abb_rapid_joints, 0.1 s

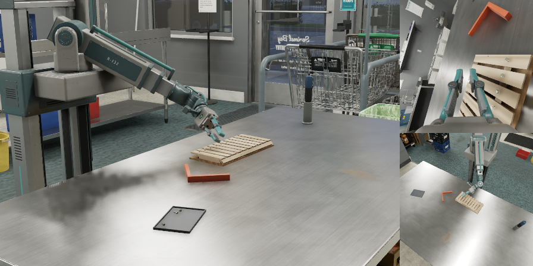R joints -35 60 32 32 -82 -60 -8, 605 153 80, 80 -48 -36, -53 -29 -80, 14. Torso joints 690. Base. Camera 1687 -1411 578, -58 78 -25, 81 59 -1
MoveAbsJ [-35.0,60.4,31.9,31.8,-81.8,-59.6,-8.4], vmax, fine, tool0;
g_MoveTo 14.4;
Set_torso [690.0];
Set_base [0.0,0.0,0.0];

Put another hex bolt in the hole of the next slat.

MoveAbsJ [-28.7,61.8,24.3,24.3,-78.9,-52.5,7.4], vmax, fine, tool0;
